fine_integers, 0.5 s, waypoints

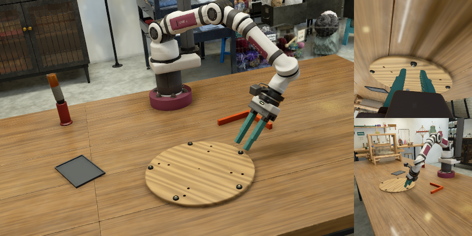R 485 100 47, 7 -60 -79, 96 25 -11, 30. Camera 1395 -280 634, -88 19 -45, 25 96 -10
48504,10018,4690,15688,20986,-6488,3000

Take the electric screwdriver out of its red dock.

48374,9702,4885,20053,24083,-620,3000
